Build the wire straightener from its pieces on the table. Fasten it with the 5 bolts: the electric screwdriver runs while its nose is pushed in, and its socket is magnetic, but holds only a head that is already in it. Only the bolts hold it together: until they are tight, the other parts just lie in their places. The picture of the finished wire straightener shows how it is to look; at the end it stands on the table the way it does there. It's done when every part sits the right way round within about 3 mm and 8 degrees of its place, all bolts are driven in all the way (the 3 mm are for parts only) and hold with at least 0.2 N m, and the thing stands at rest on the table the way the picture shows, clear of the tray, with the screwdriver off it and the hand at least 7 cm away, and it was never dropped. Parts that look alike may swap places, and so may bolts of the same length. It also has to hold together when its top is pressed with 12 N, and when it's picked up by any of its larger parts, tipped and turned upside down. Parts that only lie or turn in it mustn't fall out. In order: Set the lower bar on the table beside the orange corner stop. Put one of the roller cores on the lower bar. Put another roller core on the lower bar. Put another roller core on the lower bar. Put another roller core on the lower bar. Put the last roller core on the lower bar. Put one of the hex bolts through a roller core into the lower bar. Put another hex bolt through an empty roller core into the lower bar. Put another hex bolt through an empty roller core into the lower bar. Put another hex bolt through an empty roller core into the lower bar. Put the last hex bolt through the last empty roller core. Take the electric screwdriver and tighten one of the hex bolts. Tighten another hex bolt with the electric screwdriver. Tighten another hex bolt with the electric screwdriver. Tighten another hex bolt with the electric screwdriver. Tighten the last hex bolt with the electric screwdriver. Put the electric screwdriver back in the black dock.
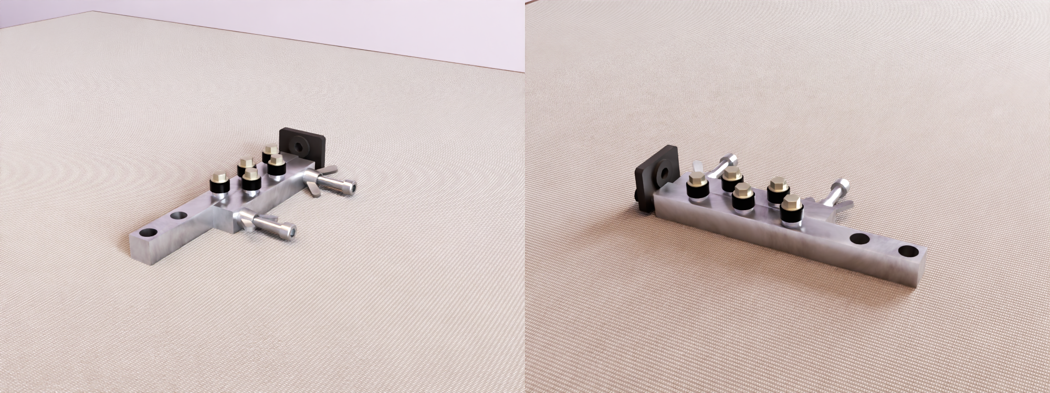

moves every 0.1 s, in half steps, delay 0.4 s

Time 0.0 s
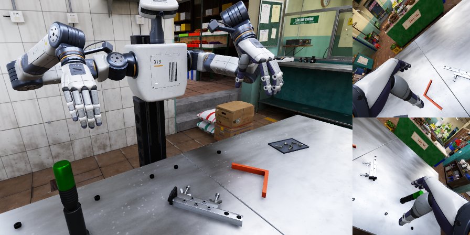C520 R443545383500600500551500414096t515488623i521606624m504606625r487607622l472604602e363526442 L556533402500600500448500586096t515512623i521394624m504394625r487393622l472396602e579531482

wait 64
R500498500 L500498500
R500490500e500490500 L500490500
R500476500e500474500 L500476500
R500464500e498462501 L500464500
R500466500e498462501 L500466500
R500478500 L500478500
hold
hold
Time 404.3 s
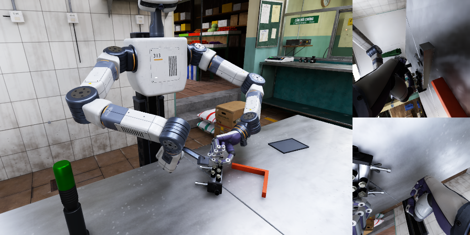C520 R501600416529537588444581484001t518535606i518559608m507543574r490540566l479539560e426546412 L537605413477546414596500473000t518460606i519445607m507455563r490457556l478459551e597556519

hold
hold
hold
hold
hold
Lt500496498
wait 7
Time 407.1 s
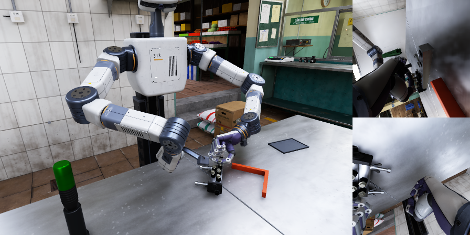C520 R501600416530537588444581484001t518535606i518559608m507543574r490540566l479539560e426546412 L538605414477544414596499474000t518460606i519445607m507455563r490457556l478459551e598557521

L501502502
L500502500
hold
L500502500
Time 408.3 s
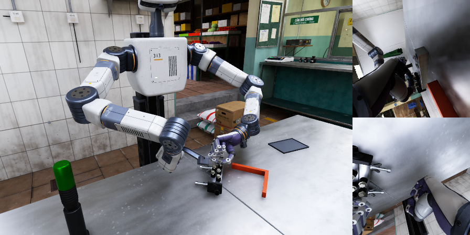C520 R501600416530537588444581484001t518535606i518559608m507543574r490540566l479539560e426546412 L538607415476542413596500474000t517460606i519445607m507455563r490457556l478459551e597559522

L499500503494500501500
L501500502492500502500
L501500502492500502500
hold
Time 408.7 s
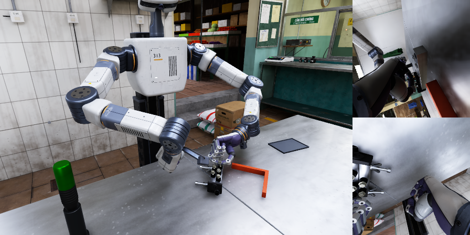C520 R501600416529537588444581484001t518535606i518559608m507543574r490540566l479539560e426546412 L538607414476541412596500474000t517460606i519445607m507455563r490457556l478459551e596560522

L499502503496500502500
L499502503t501496498
L499502503
hold
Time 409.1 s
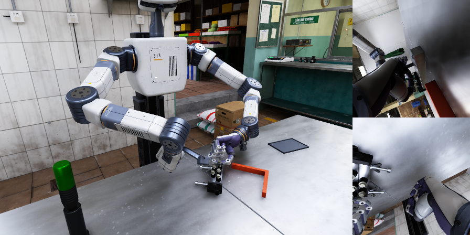C520 R501600416530537588444581484001t518535606i518559608m507543574r490540566l479539560e426546412 L538607415475536410596500474000t517460606i519445607m507455563r490457556l478459551e596563524

hold
hold
hold
hold
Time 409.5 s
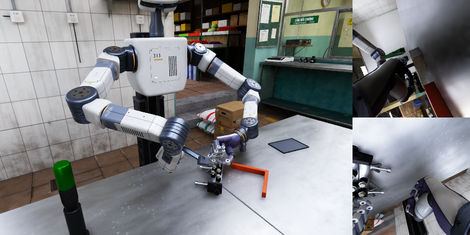C520 R501600416530537588444581484001t518535606i518559608m507543574r490540566l479539560e426546412 L538607415475535410596500474000t518460606i519445607m507455563r490457556l478459551e595564525

hold
hold
hold
hold
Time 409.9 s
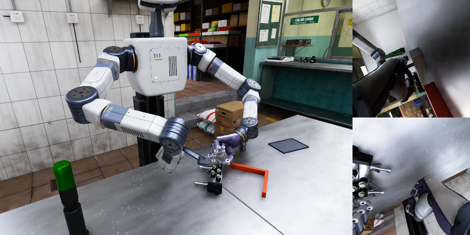C520 R501600416530537588444581484001t518535606i518559608m507543574r490540566l479539560e426546412 L538607415475535410596500474000t518460606i519445607m507455563r490457556l478459551e595564525

hold
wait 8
Lt501497498
hold
hold
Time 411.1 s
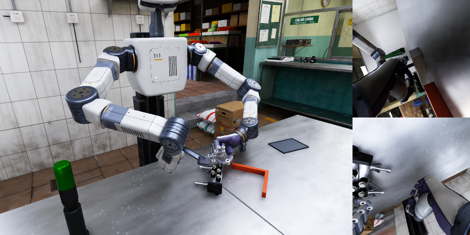C520 R501600416529537588444581484001t518535606i518559608m507543574r490540566l479539560e426546412 L538607415475535410596500474000t518460606i519445607m507455563r490457556l478459551e595564525

hold
hold
hold
hold
hold
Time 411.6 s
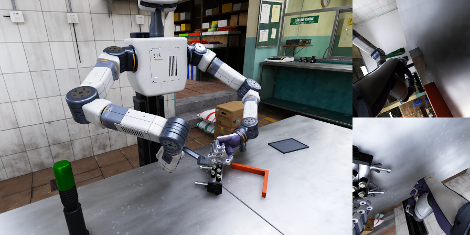C520 R501600416529537588444581484001t518535606i518559608m507543574r490540566l479539560e426546412 L538607415475535410596500474000t518460606i519445607m507455563r490457556l478459551e595564525

hold
hold
hold
hold
Lt501496499
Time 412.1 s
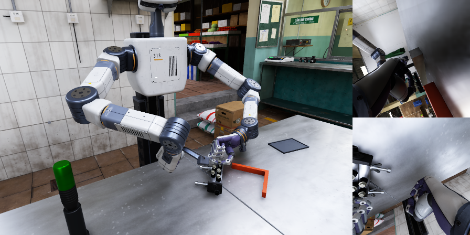C520 R501600416529537588444581484001t518535606i518559608m507543574r490540566l479539560e426546412 L538607415475535410596500474000t518460606i519445607m507455563r490457556l478459551e595564525

Lt501497499
L500502500t501498499i500503498m500500501r499500501l500500501
Lt500498499m500500502
L498502501i500502499m500501503r500501502l501501502
L500502500t500499499r500501503l501501502
L501504502m500501503l501501502
L501504502r500501502l500500502
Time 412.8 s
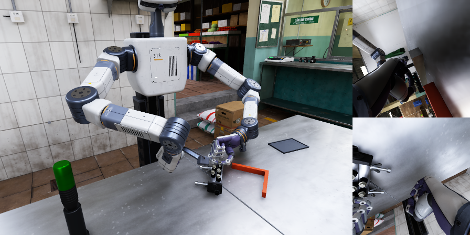C520 R501600416529537588444581484001t518535606i518559608m507543574r490540566l479539560e426546412 L538607415475535410596500474000t518461606i519445607m507455564r490457557l478458552e595564525

Lt500499500i500501499r500501502
Lm499500502l500500501
hold
Lr500500501l501501501
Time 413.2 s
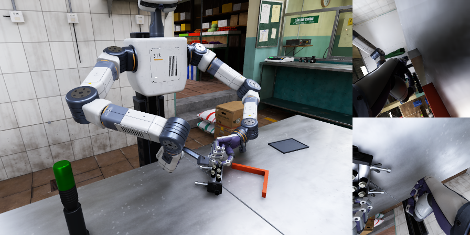C520 R501600416529537588444581484001t518535606i518559608m507543574r490540566l479539560e426546412 L538608415475535410596500474000t518461606i519445607m507456567r490458560l479460554e595564525

hold
hold
hold
hold
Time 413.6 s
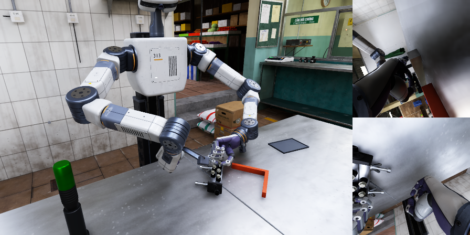C520 R501600416529537588444581484001t518535606i518559608m507543574r490540566l479539560e426546412 L538608415475535410596500474000t518461606i519444607m506457569r490459562l479461556e595564525

hold
hold
Lm500500501
hold
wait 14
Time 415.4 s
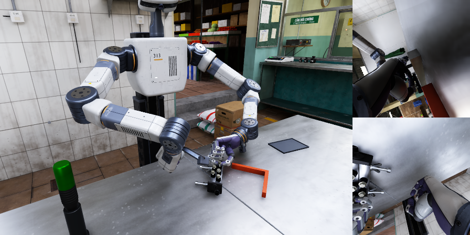C520 R501600416529537588444581484001t518535606i518559608m507543574r490540566l479539560e426546412 L538608415475535410596500474000t518461606i519444607m506457570r490459562l479461556e595564525

hold
hold
hold
hold
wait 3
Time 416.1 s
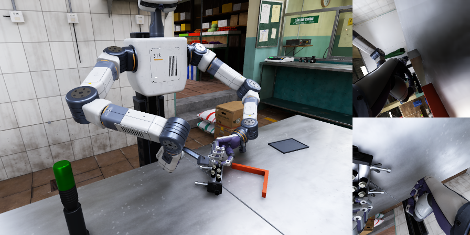C520 R501600416529537588444581484001t518535606i518559608m507543574r490540566l479539560e426546412 L538608415475535410596500474000t518461606i519444607m506457570r490459562l479461556e595564525

hold
Lt500499500i500501500
Lt500502500i500498500
Lt500503500i500497500
Li500498500
Lm500500502r500500502l500500501
Lt499503500i499498500l500500502
Lm500500502r500500502
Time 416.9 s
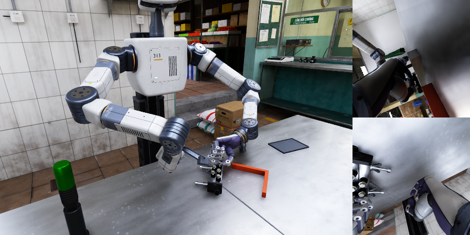C520 R501600416529537588444581484001t518535606i518559608m507543574r490540566l479539560e426546412 L538608415475535410596500474000t518463606i519443607m506457570r490459562l479461556e595564525

Lm500500502r500500502l500500502
Lm500500502
Lt500505501i499495500r500500502
Ll500500501
